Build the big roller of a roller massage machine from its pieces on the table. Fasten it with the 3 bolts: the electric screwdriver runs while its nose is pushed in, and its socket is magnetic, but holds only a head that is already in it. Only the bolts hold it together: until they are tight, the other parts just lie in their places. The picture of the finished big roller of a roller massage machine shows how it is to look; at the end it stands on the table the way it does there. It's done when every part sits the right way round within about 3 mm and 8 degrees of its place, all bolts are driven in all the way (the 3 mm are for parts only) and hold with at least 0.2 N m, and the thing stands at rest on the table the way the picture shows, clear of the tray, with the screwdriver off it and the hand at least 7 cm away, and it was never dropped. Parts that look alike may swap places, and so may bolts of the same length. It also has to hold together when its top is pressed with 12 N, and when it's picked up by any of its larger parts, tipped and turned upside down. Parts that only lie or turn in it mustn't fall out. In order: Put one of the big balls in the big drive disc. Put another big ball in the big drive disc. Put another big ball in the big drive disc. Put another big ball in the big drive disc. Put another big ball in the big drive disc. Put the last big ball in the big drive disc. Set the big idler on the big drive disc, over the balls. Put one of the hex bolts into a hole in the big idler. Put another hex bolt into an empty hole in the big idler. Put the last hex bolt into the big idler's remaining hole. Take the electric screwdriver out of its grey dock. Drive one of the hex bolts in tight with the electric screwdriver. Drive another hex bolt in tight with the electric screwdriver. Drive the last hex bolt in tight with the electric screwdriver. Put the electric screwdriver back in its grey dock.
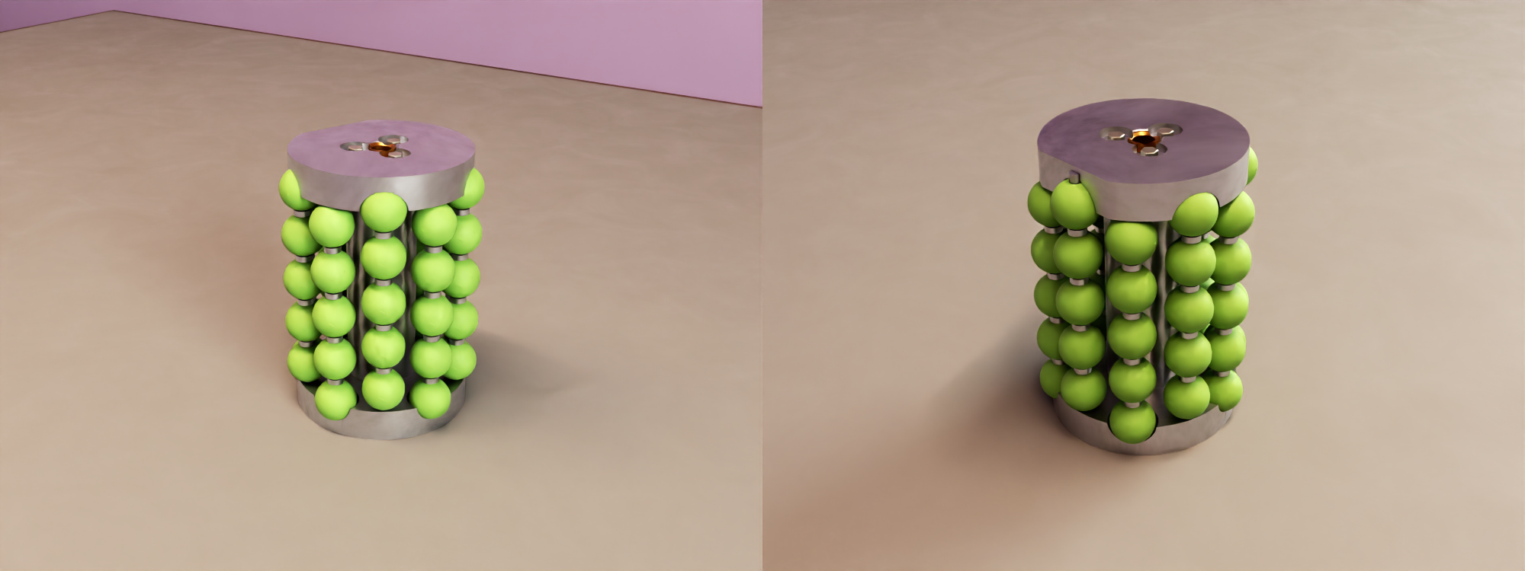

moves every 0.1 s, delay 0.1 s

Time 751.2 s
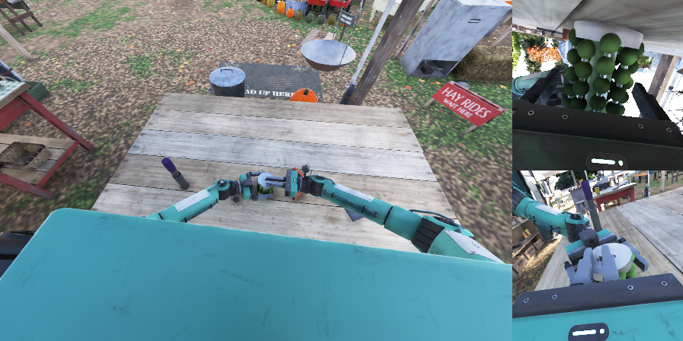C558 R509667339401506515516509598013e622623270 L513681343596518523477500597110e396642270

hold
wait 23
R499495499
R501489499
R511482498
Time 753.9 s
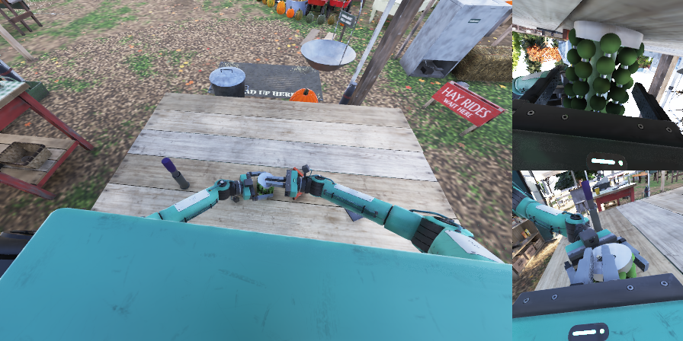C558 R509666339401506515516509598013e623622270 L513681343596518523477500597110e396642270

R523479496498500499505
R536482493489501497500
R544489491479502495500
R543497491471504493500
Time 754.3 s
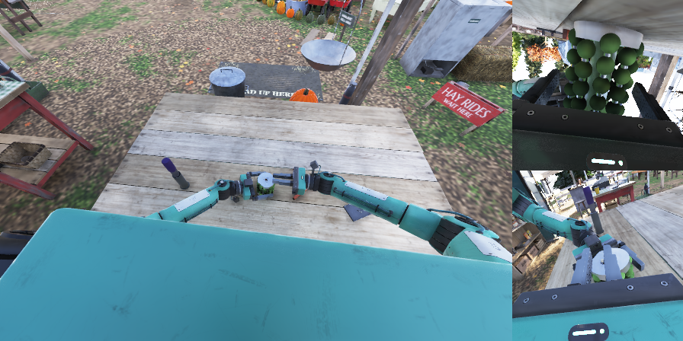C558 R520659337402511515517519597018e635611267 L513681343596518523477500597110e396642270

R536504492467506491500e525457506
R531507492466508491500
R531507491466509491504
R531507490466511491500
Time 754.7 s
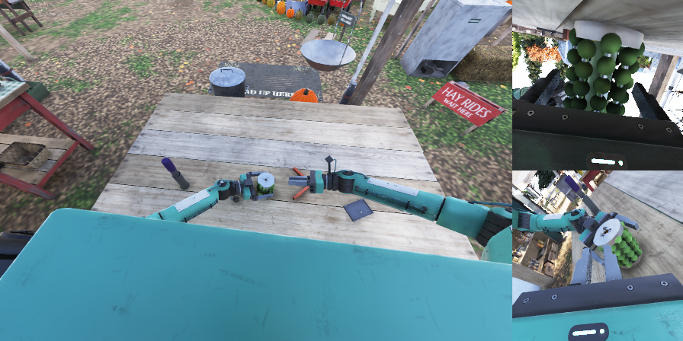C558 R536660334406530515530558575019e644594269 L513681343596518523477500597110e396642270

R532508491466513490500
R533510491467514490500e509460510
R534509491468515490504
R534508491469518490500
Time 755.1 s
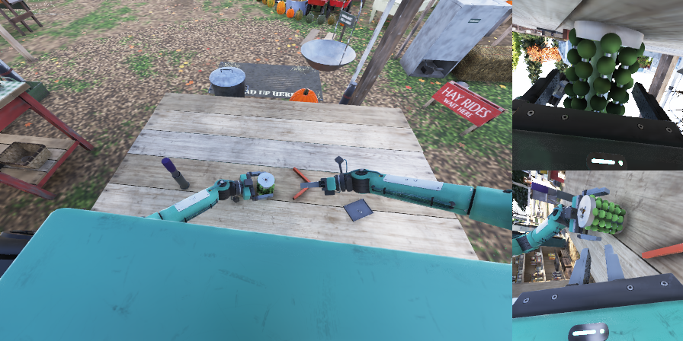C558 R550664330414549513551580533026e649577271 L513681343596518523477500597110e395642270

R534507491470519489503
R533506492471520489500e501466508
R534506493473522489500e501471505
R534508492474524489500e501476503
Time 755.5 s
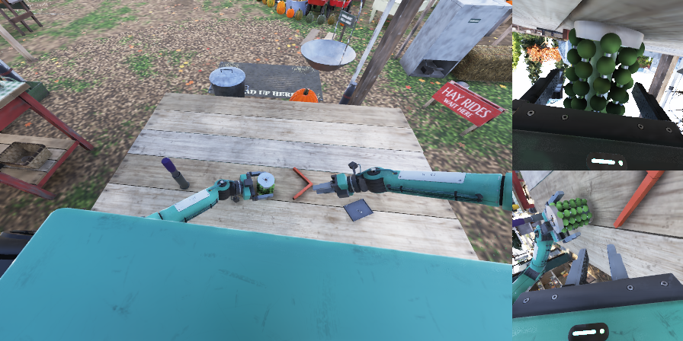C558 R564668327426567511564574482029e650564273 L513682343596518523477500597110e396643270

R534508491475525489504e500478504
R532507491476525489500e498477505 Le502498500
R532506491478526489503e498481503
R533506491479527488500 Le504498499
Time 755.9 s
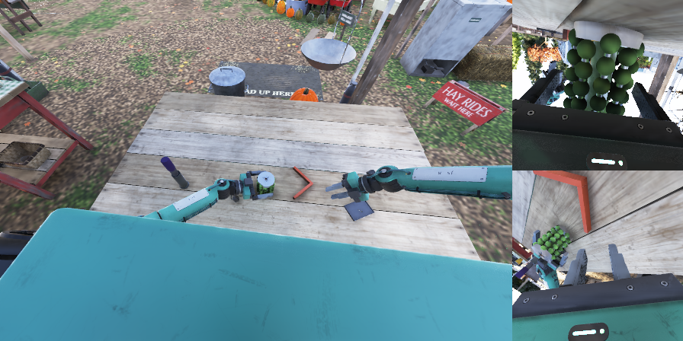C558 R579671324441581509558550436036e650554273 L513681343596518523477500597110e395642270

R535507491480529488500e505496490
R535505492482530488500e506499486
R535507490483531487504 Le501501501
R534506491485532487500e504500489
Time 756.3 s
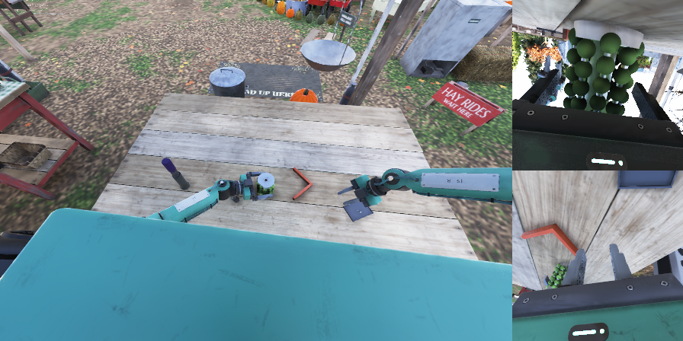C558 R594673320459591506530520407040e653552268 L513681343596518523477500597110e395642270

R534505492487533487503e506504487 Le502498500
R534506490489533487500e507511483
R534505492491534487500e506513483
R534512491492534486500e505519484 Le502500501
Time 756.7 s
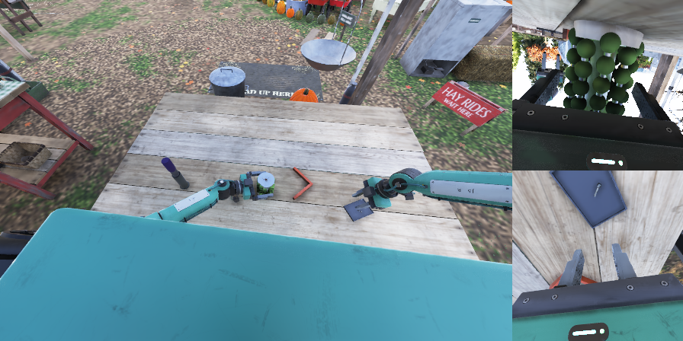C558 R609677317479598503485500401043e656555261 L513681343596518523477500597110e395643270

R533517492494533486503e503523488
R526524493496526489500e499523497
R516530495498517493500e497526503
R507524497499509496500
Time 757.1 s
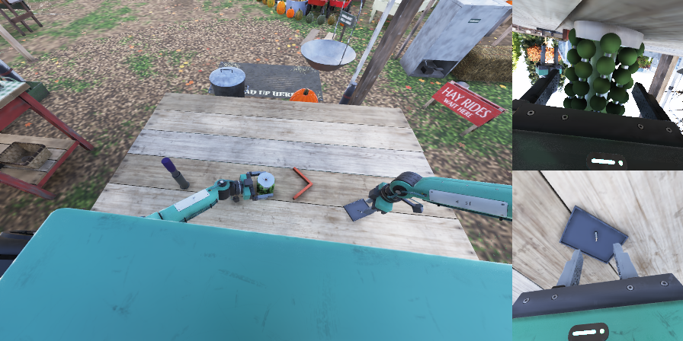C558 R621686314497600500446498416046e656566258 L513682343596518523477500597110e396643270

R501516498e497515503
R499506500
hold
hold
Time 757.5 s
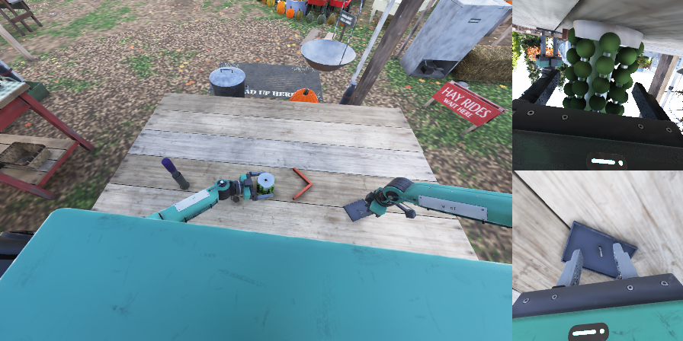C558 R622693314499600500442499419046e655570258 L513682343596518523477500597110e396643270

hold
hold
hold
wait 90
R499499499500500500495
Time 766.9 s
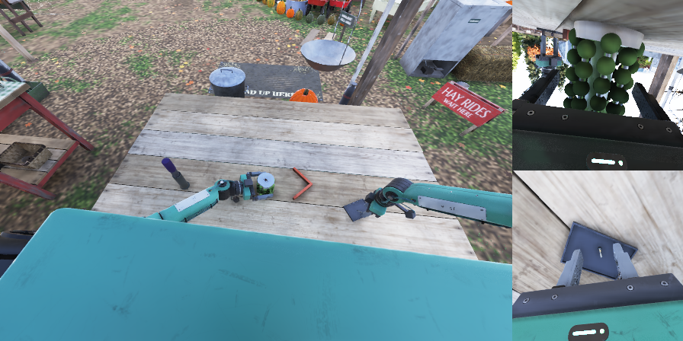C558 R622693314499600500442499418046e655570258 L513682343596518523477500597110e396643270

hold
R498500500500500500488e500504499
R498501500
R498502499500500500490e500507498
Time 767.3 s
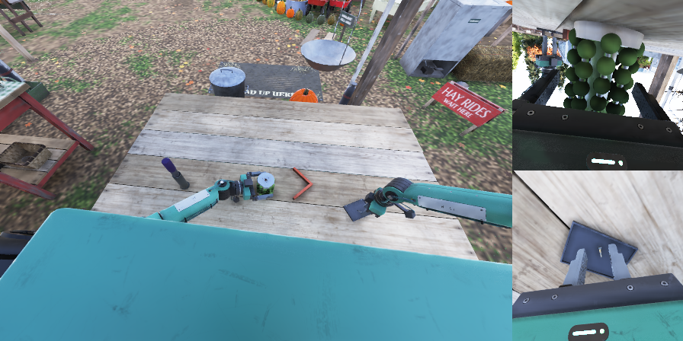C558 R622693314499600499442499418033e655570258 L513681343596518523477500597110e395642270

R498502500
R498504498501500500494
R498503499
R498503499500500499497
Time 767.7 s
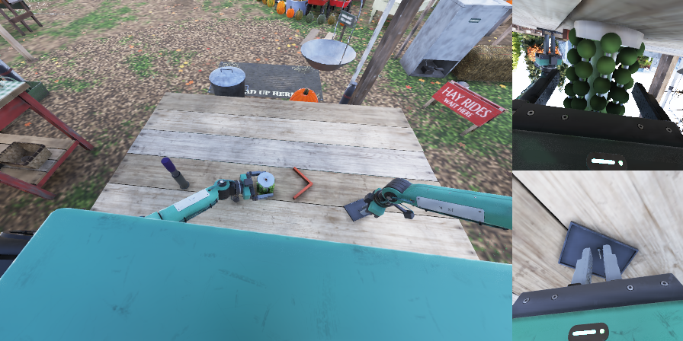C558 R621694314499600500442500418017e655572258 L513681343596518523477500597110e395642271

R498503500
R498504499
R499503499
R500502499
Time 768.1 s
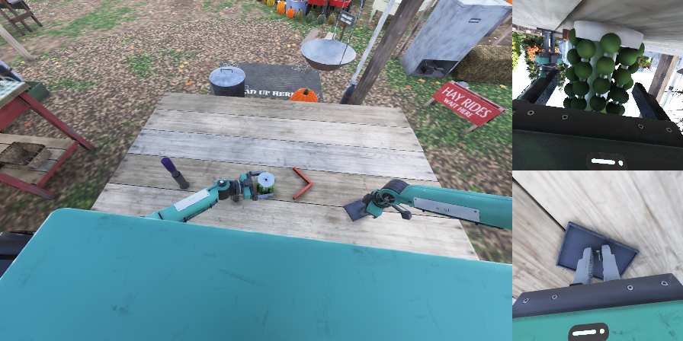C558 R621696314499600500442500418014e655573259 L513681343596518523477500597110e395642270

R500502500
R499503500
R499502500
R499501500
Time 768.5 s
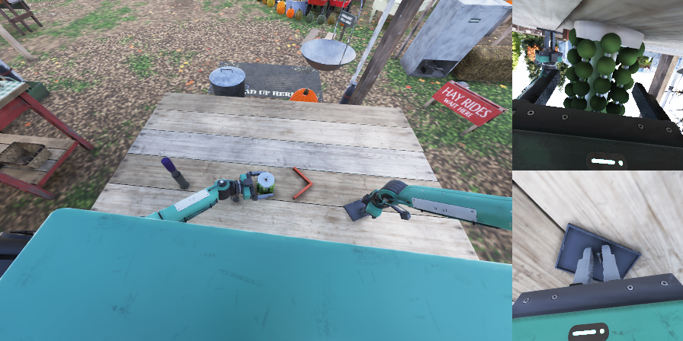C558 R621697314499600500442500418014e654574260 L513681343596518523477500597110e395642270

R499501500
R498502499
R499499499
hold
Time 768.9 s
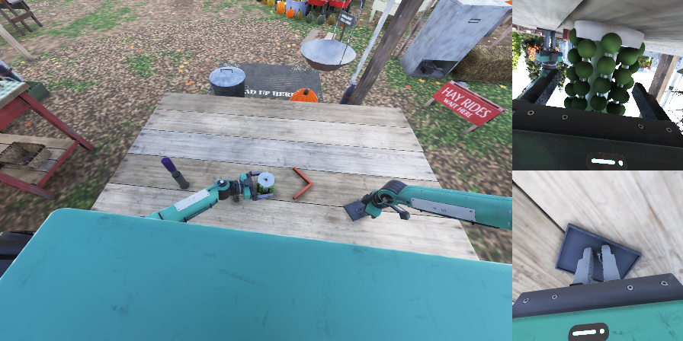C558 R621698314500600500442500418014e654574260 L513681343596518523477500597110e395642271

hold
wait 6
R499498499
R500498498
hold
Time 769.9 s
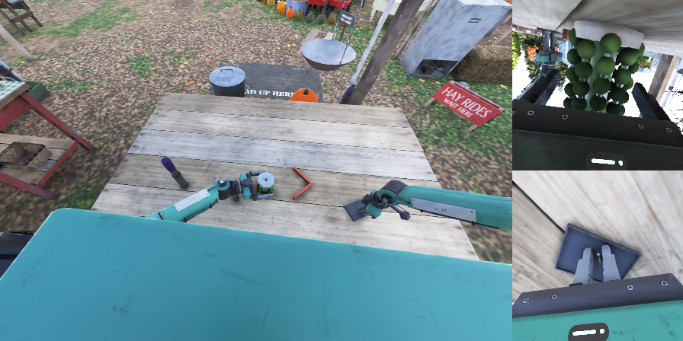C558 R621697314499600500442500418014e654574259 L513681343596518523477500597110e395642270

hold
R499499499500499500486
hold
hold
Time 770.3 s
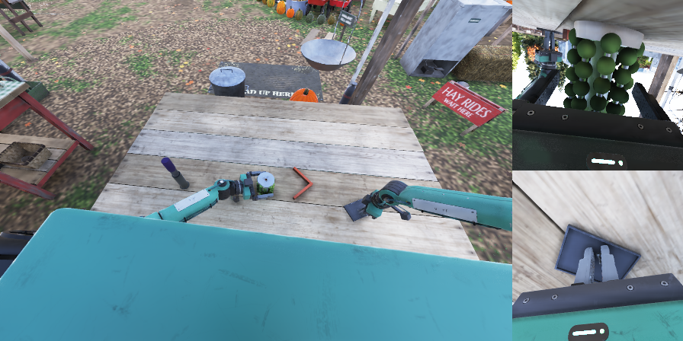C558 R622697314499600500443500418006e654574259 L513681343596518523477500597110e395642270

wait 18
R499496500
R499491500
R498483500500499501500
R496473500500497501500
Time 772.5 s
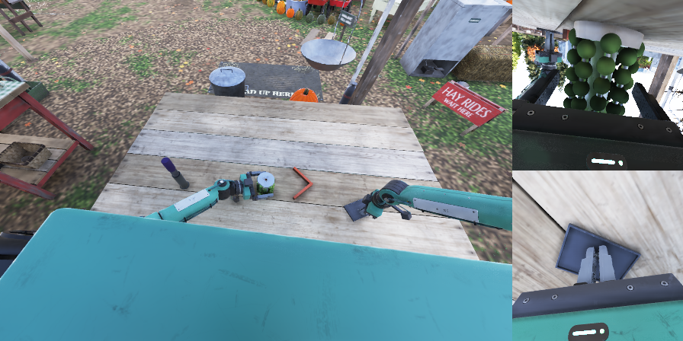C558 R621695314499600500443499418006e655572257 L513681343596518523477500597110e395642270

R489467501499490503500
R479464503498480507500
R471469506498471510500
R467478508499468512500e497494512
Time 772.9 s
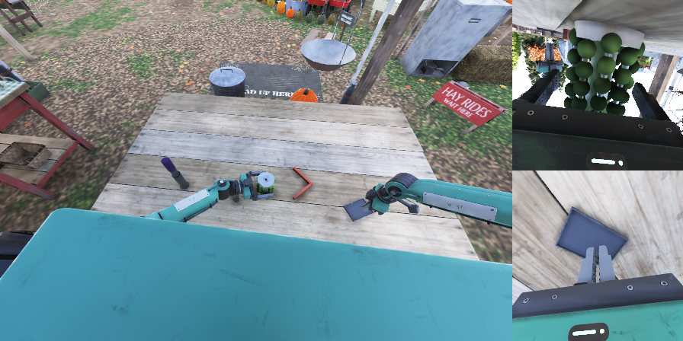C558 R616682315492600498461495408006e657567255 L513681343596518523477500597110e395642271

R466486508499467513500
R467491508501466513500
R467493508503466514500
R467492508504467515500
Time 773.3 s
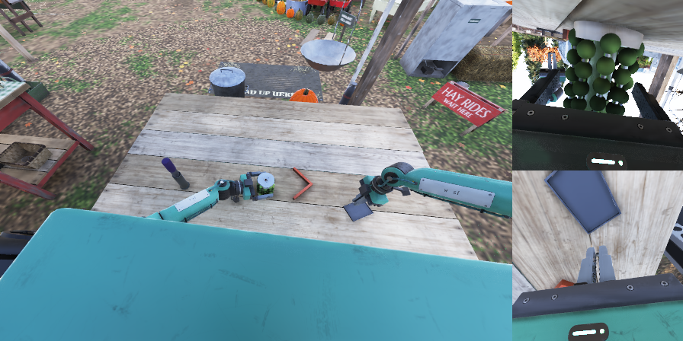C558 R602677318477597490511493401006e655568261 L513682343596518523477500597110e396643270

R467491507505468515500
R467491509507468516500
R467492509508468517500
R467493508509469517500e491510518
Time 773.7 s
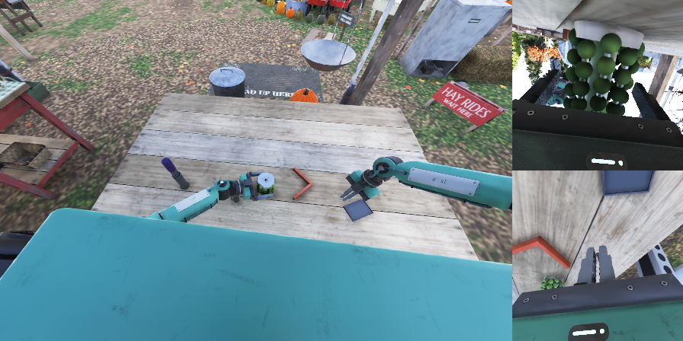C558 R588674322462591483555508417006e652572267 L513682343596518523477500597110e395642270

R468493508510470517500
R469492507512471518500
R469492506513472519500
R469492506514472519500
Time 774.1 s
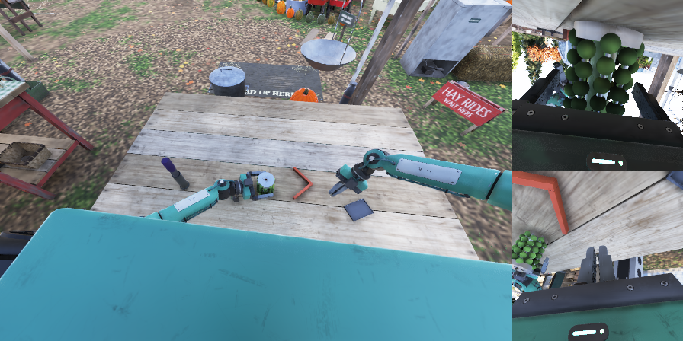C558 R575670326448582477579536450006e648577272 L513681343596518523477500597110e395642270

R468492507515473519500
R467491508516474520500
R467491508517475521500
R467491508518477521500
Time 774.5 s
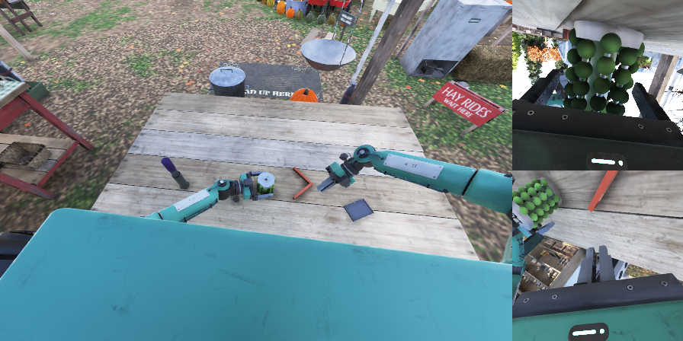C558 R562667329436571471575565493006e643585277 L513681343596518523477500597110e395642270

R467491508519478521500
R467491508520479522500
R467491508521480522500
R468491508522481523500
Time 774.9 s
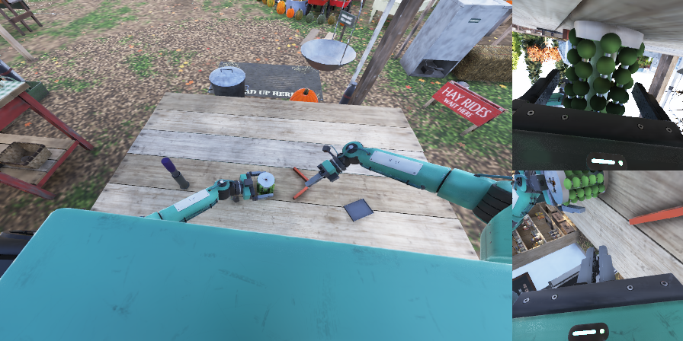C558 R548664333425558467548581534006e637594281 L513681343596518523477500597110e395642270

R469490508522482523500e481521511
R469490508523484523500
R469490509524485523500
R469491509524487524500
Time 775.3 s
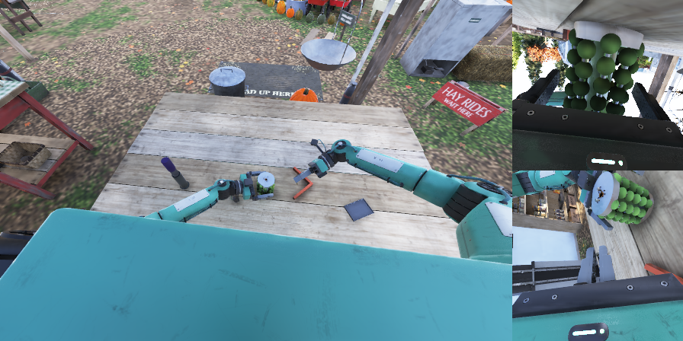C558 R535659337417543463508573567006e628603285 L513680342596518523477500597110e395642270

R470491509524488524500
R470491508525489524500
R470491509526491524500
R469493509526493524500
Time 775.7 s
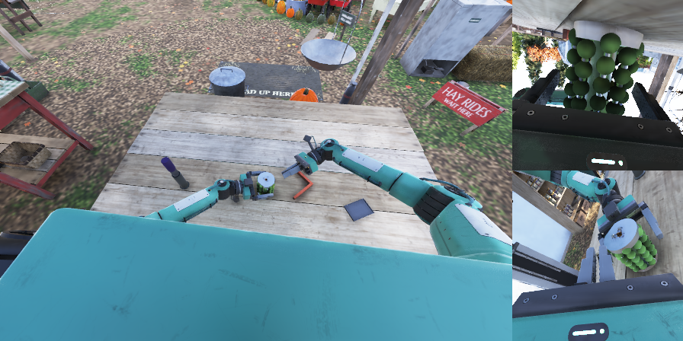C558 R523656341412526461474541587006e617613288 L513680342596518523477500597110e395642270

R471500507523494521500
R475512503518496517500
R482517500512498511500
R490515498
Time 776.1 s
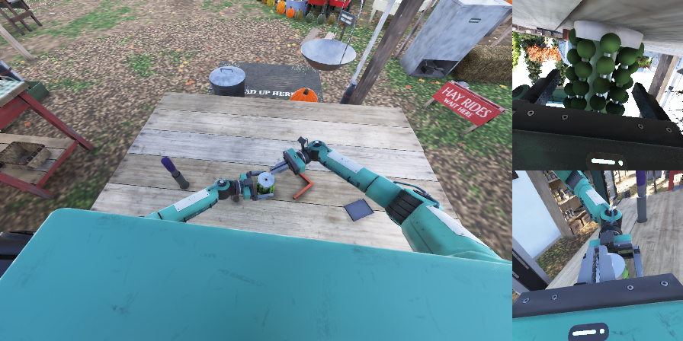C558 R512658343409512460460505592006e605622289 L514680342596518523477500597110e395642270

R496509498
R498503498500500500500
hold
hold
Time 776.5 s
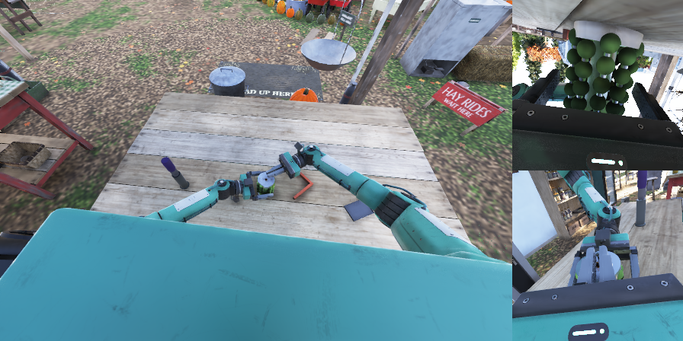C558 R510662343409511460460501592006e603623289 L513680342596518523477500597110e395642270

hold
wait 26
R501500499
R501501499
R502502499
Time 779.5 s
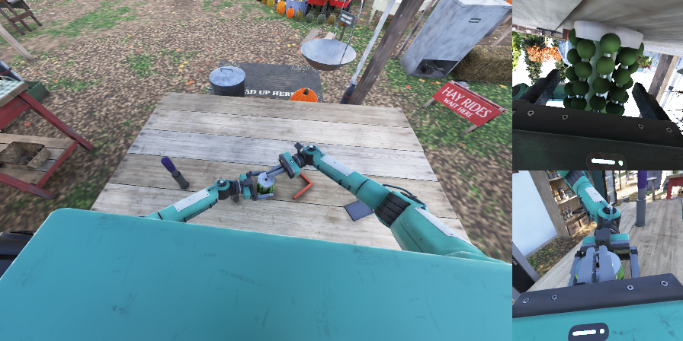C558 R510662343409511460460502592006e603623289 L514680342596518523477500597110e395642270

R501503498
R501503498
R500502499
R500502499
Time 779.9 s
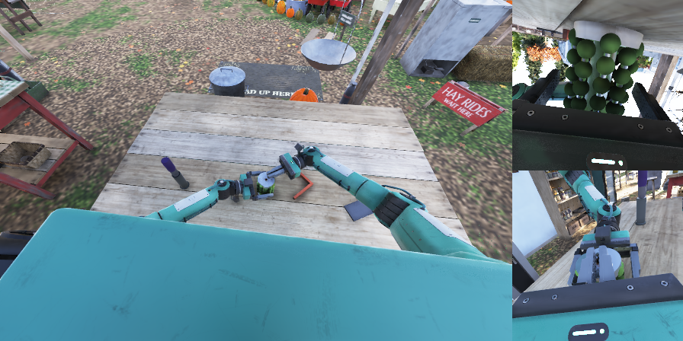C558 R510663343409511460460502592006e603624289 L513680342596518523477500597110e395642270

hold
R501501499
R501501499
hold
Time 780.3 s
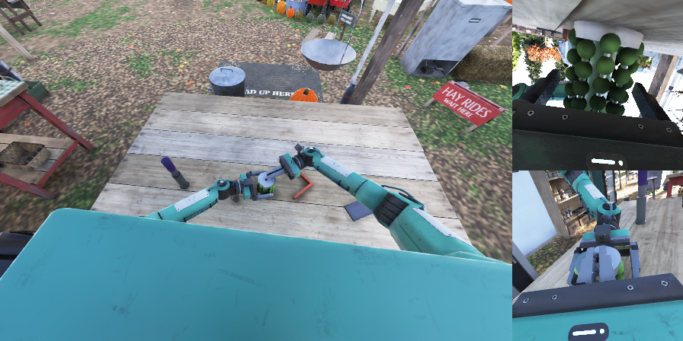C558 R511664343409511460460502592006e602624289 L514680342596518523477500597110e395642270

hold
R500501499
hold
R500501499
hold
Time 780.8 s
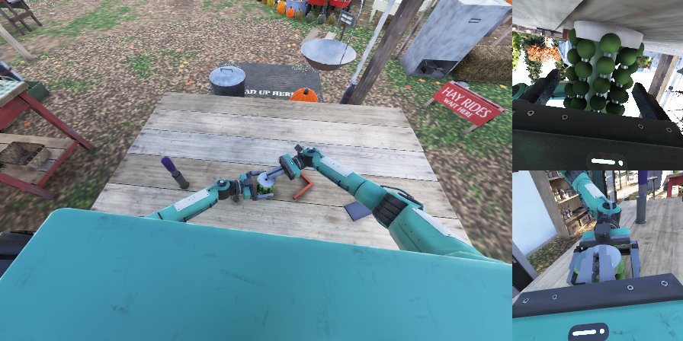C558 R511665343409511460460502592006e602624289 L514680343596518523477500597110e395642270

R500500499
R500501499
R500501499
hold
